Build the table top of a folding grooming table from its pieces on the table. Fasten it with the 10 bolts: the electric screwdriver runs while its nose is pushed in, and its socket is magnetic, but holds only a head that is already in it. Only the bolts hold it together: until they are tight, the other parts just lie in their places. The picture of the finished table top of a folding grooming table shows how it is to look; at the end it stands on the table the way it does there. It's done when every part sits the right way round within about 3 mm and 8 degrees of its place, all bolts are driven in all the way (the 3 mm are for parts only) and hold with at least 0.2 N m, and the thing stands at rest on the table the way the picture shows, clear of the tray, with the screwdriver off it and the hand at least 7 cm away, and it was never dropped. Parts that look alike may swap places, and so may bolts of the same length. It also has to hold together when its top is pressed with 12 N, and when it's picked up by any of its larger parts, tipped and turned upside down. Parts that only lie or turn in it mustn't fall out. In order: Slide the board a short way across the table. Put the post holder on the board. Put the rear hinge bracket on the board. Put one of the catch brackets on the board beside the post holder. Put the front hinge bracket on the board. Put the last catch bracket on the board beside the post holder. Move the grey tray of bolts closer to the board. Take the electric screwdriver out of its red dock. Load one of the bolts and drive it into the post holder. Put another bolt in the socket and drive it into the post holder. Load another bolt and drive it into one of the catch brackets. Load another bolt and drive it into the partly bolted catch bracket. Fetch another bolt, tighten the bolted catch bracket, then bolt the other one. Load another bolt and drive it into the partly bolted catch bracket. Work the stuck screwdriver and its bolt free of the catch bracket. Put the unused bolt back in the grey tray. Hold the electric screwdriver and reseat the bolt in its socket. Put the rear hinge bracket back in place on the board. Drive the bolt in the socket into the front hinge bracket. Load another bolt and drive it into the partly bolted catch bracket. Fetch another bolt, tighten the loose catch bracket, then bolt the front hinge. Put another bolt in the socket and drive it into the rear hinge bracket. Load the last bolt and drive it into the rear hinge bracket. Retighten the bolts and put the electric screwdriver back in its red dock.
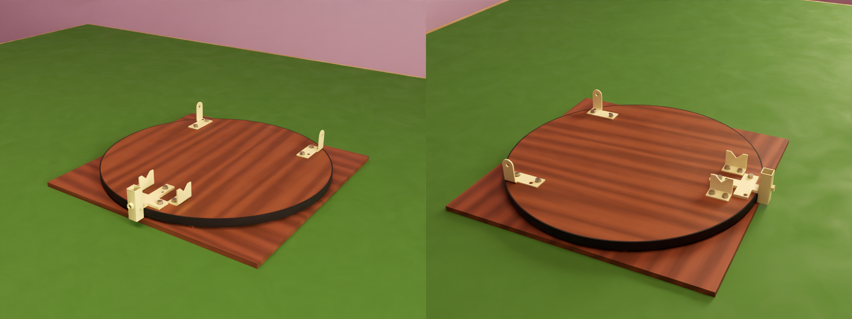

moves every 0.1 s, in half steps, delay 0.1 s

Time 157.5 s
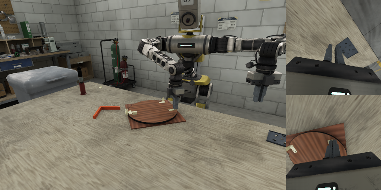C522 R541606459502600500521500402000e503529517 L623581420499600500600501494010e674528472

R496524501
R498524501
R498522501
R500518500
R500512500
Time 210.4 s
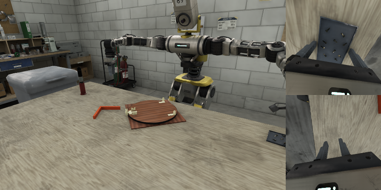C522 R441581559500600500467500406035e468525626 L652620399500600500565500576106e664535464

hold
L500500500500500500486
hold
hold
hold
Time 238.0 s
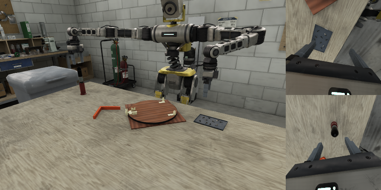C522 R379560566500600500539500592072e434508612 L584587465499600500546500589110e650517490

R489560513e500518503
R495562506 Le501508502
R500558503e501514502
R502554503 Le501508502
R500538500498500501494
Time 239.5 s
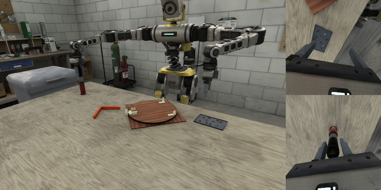C522 R377582569500600499539501592031e434516612 L584587465499600500546500589110e650517490

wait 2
R500502500502500499490
R500502500502500499490
R501502502500500500490
R501500502
R500498500
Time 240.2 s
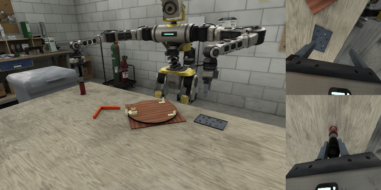C522 R377582569500600499539501592031e434516612 L584587465499600500546500589110e650517490

R500490500
R500476500
R500456500
R500438500
R498426501
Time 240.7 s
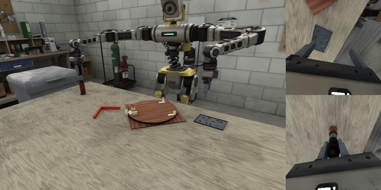C522 R377577569500600500539500592031e434515612 L584587465499600500546500589110e650517490

R497420500
R499420498
R502426496e502468493
R502444499
R500462500
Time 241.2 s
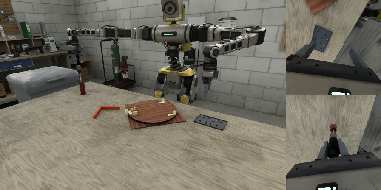C522 R377557569500600499539501592031e434507612 L584587465499600500546500589110e650517490

R500480500
R500492500
hold
hold
hold
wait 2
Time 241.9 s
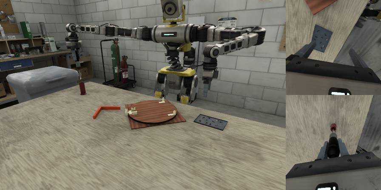C522 R377552569500600499539501592031e435505611 L584587465499600500546500589110e650518490

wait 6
B500500502
R501498492 L506500501 B500500507
R503498480501498502500 L514500502500496500500 B500500514
R505498466501494502500 L522500503500494500500 B500500522
R506498461500494500500 L526500506500494500500 B500500529
R509498459500494500500 L528500507500494500500 B500500535
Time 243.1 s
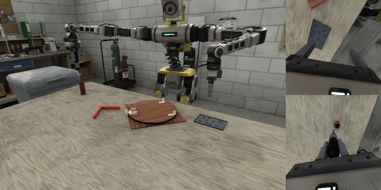C522 R378553558499600500534500594031e434505604 L591587467500600500540500591110e656517496

R511498460500494500500 L526502508500494500500 B500500542
R510496463500494500500 L524502510500494500500 B500500548
R513496463500494500500 L524500510500494500500 B500500554
R512498466501494502500 L523500511500494500500 B500500559
R514498468501494502500 L523500511500494500500 B500500565
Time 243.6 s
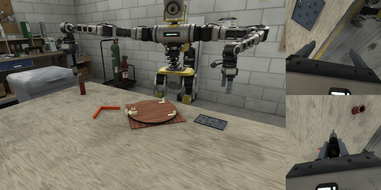C522 R389552518500600500513500599031e436505573 L616587476500600500520500598110e673516518

R516498471500494500500 L520500510 B500500569
R516498474 L517500513501496502500 B500500573
R513498478498496501500 L514500512500496500500 B500500576
R514496482498496501500 L513500511500496500500 B500500580
R514496485500496500500 L510500510500496500500 B500500582
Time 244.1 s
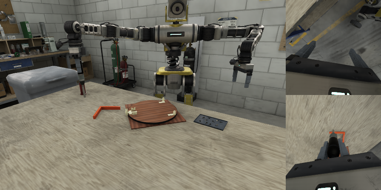C522 R418553469500600500482500598031e448505535 L647587498500600500489500599110e688514556

R513498488 L509500509 B500500584
R511498492500498500500 L506500508500498500500 B500500585
R506498495 L505500506 B500500585
R505496496 B500500585
B500500584
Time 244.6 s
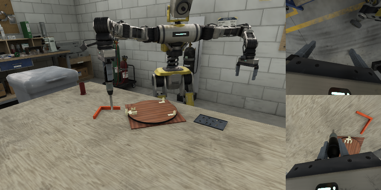C522 R465553429500600500451500587031e474505500 L672587532500600499457501590110e691514599

R500498500 B500500583
R495498504 L499500498 B500500582
R491498504 L499500496 B500500579
R488498504500502500500 L499500491500502500500 B500500576
R484498505 L497500490 B500500572
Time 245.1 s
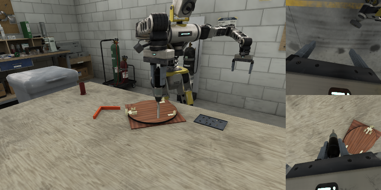C522 R518553407500600500426500568031e504505478 L684587568500600499431500573110e682514638

R481498504500504500500 L498500487500504500500 B500500568
R475496503499504498500 L499500486500504500500 B500500563
R474498502499504498500 L500500483500504500500 B500500558
R471498501500504500500 L500498480500504500500 B500500552
R468498501500506500500 L502498479500506500500 B500500546
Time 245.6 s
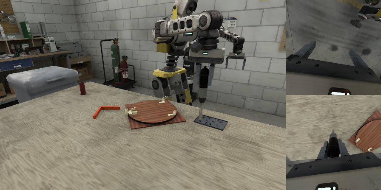C522 R558553402500600500414501550031e527505467 L685587595500600499417500556110e668515663

R466498500500506500500 L502500479500506500500 B500500540
R463498500500506500500 L501500477500506500500 B500500534
R462498498500506500500 L502500476500504500500 B500500527
R462498498500506500500 L504500475500506500500 B500500520
R459498498500506500500 L504500472500506500500 B500500513
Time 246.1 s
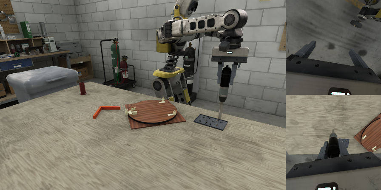C522 R575553402500600500409500542031e536505463 L684587606500600499412500548110e661516673

R456498497500506500500 L503500470500506500500
R459498498500506500500 L504500472500506500500
R466498498500506500500 L503500478500506500500
R480498500 L501500487
R491498501
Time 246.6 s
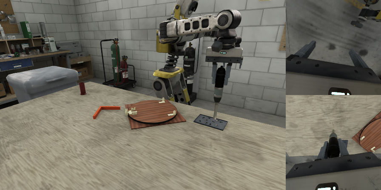C522 R569553402500600500411500545031e530506462 L685587602500600499414500551110e664518670

R496496501 L502500499
hold
R500498500
hold
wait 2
B503500501
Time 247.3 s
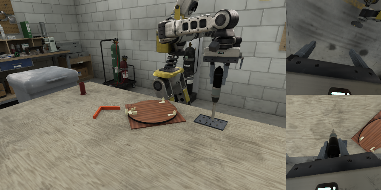C522 R567552402500600500411500546031e529506462 L685587601500600499414500552110e664518669

R506498501 L499500506 B513500506
R520498500500498500500 L498500511500498500500 B529500514
R536500498500494500500 L500502517500494500500 B543501521
R542500499501494502500 L500504520501494502500 B552501524
R530498503501496502500 L499502518501496502500 B552501524
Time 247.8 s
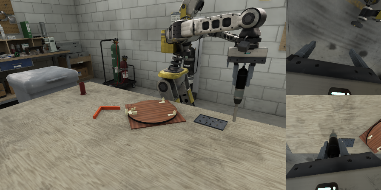C522 R591553394500600500408500539031e545505455 L694587601500600499411501545110e668517668

L497500510500498500500 B545501521
R493498500499500498500 L499498498 B532501516
R477496499499502498500 L502498489500502500500 B516500508
R463494497499506498500 L505498479500506500500 B503500499
R452496495499508498500 L504498475499508498500 B498500491
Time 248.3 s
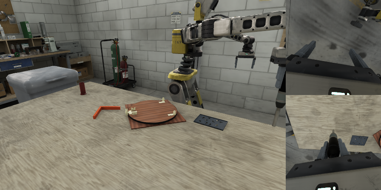C522 R617553385500600500406500534031e572505442 L708587598499600500408499540110e678517664

R449496495500508500500 L504498472499508498500 B498500484
R456498495500506500500 L508500470500508500500 B499500477
R460500497500506500500 L506500471500506500500 B500500470
R457498499500506500500 L503500473500506500500 B501500464
R458498501500506500500 L503500473500506500500 B501500457
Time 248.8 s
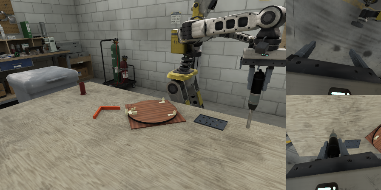C522 R589553384500600499412500547031e553506444 L710587581500600499415500553110e689519652

R461498501500506500500 L503500473500506500500 B500500451
R462498503500506500500 L500500476500506500500 B500500445
R464498504502506499500 L498500477500506500500 B500500440
R466498505502506499500 L499500478500506500500 B500500435
R470498507500504500500 L497500480 B500500431
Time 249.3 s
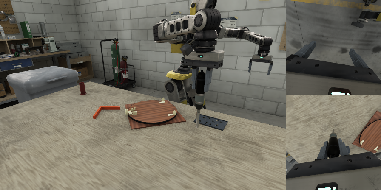C522 R542553389501600500427501568031e522507455 L709587549499600500432500573110e705521624

R473498510500504500500 L495500484499504498500 B500500427
R477498509500504500500 L495500484499504498500 B500500424
R479498508501504502500 L494500485500504500500 B500500421
R481498509 L495500486 B500500418
R484498512500502500500 L496500491500502500500 B500500416
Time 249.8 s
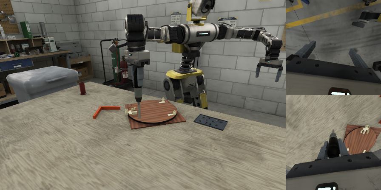C522 R487553412500600500452500588031e490508480 L696587512499600500458500591110e716522585

R488496511 L495498494500502500500 B500500415
R493496508500502500500 L496498495 B500500414
R497498502 L498500497500502500500 B500500415
B500500416
R502498499 L501500502 B500500417
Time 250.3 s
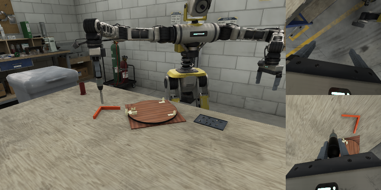C522 R441553454500600500483500599031e466509517 L671587479499600500490500600110e713522541

R505498496 L504500502 B500500418
R505498494 L505500504498498501500 B500500421
R507498490500498500500 L508500504 B500500424
R509496486 L510500507500498500500 B500500428
R509496481500496500500 L512500506500496500500 B500500432
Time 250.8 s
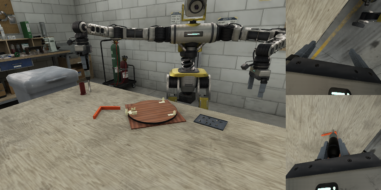C522 R415553499500600500512500599031e456508554 L642587458499600500519500598110e700522506

R509498479 L515500507 B500500436
R508498477500496500500 L515500507500496500500 B500500441
R508498474498496501500 L516500508500496500500 B500500447
R509498469501494502500 L520500507500494500500 B500500453
R508498467501494502500 L525500507500494500500 B500500459
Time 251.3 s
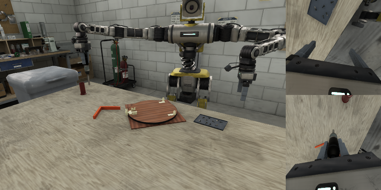C522 R404553533500600500530500595031e456508580 L620587450499600500537500593110e685521484

R508496464500494500500 L524500505500494500500 B500500465
R508496464500494500500 L525500507500496500500 B500500472
R509498461500494500500 L525500507500494500500 B500500479
R508498460500494500500 L528502507500494500500 B500500486
R507498458500494500500 L528500507500494500500
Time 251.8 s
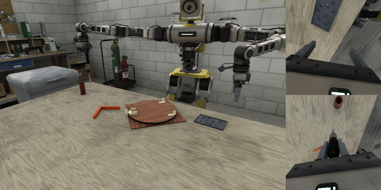C522 R403553543500600500535500594031e458507589 L614587448499600500541500591110e679520477

R507498458500494500500 L528500507500494500500
R507498465500494500500 L524500505500494500500
R505498479 L515500504
R501498492
hold
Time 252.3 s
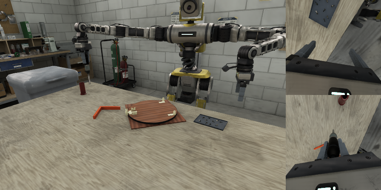C522 R404553535500600500532500595031e458506583 L619587450499600500538500592110e683519480

hold
L502500499
hold
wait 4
R506498498 L497502500500502500489
R515498494500496500500 L490510497500508500500
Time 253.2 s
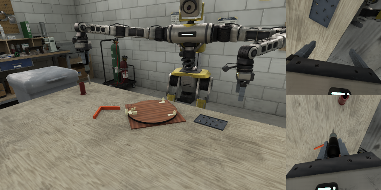C522 R404553535500600500532500595031e458506582 L619587450499600500538500592107e683518480

R531496485500490500500 L479520495500514500471
R552496477500486500500 L465534493500524500500
R573496471500482500500 L455544489500534500465
R586496465499478498500 L447552484500540500500
R592494460499476498500 L441556484498542501474
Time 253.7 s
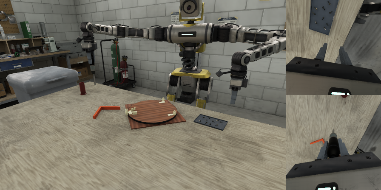C522 R417552530499600500520500598031e458507588 L610595447500600501557500582035e677522475

R597496459499476498500 L437558482498544501500
R598498461500474500500 L440558482500544500495
R598498461502474499500 L447554484500540500500
R597496459500476497500 L457546489498532501500
R595496460499476498500e501490477 L472530493498520501500
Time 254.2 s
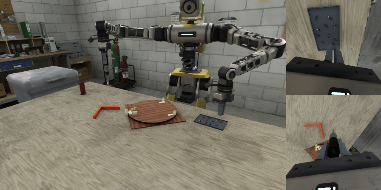C522 R442552519500600500497500600031e458508589 L595610443500600501584500555007e661531466

R593496464499476498500 L488514497498510501500
R593496464500476500500 L497504500
R592496463500474500500
R593498462500474500500 L500500500
R595498460499476498500
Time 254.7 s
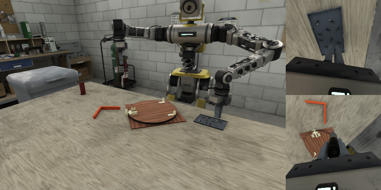C522 R467551509500600500475500597031e458506581 L592613442499600500587501549007e657533465

R594496463499476498500e510486443
R594494463500476500500
R593494462500476500500
R592496460500476500500
R592496463499476498500
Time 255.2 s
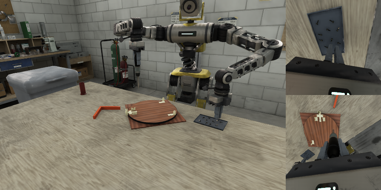C522 R493551498500600500454500589031e461503565 L592613442499600500587501549007e656533465

R592496463499476498500e534488431
R589496460500476500500
R590494457500476500500
R595494458500474500500
R597496459499474498500
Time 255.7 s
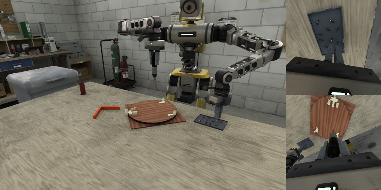C522 R517550487500600500435500576031e471501545 L592613442499600500587501549007e657533465

R597496459499476498500
R595496460500476500500
R593496462500476500500e574490441
R592498463499478498500
R590500464497480500500
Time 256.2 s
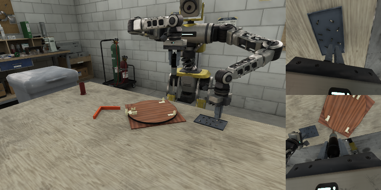C522 R543550477501600501419500559031e489500527 L592613442499600500587501549007e657533465

R585502468498482501500
R574502473500488500500
R556502479499494498500
R537502486
R520500493
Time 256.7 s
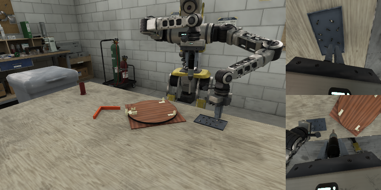C522 R562550469501600500413501549031e507500517 L592613442499600500587501549007e657533465

R508500497
hold
R500498500
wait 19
L498502501
L496508501
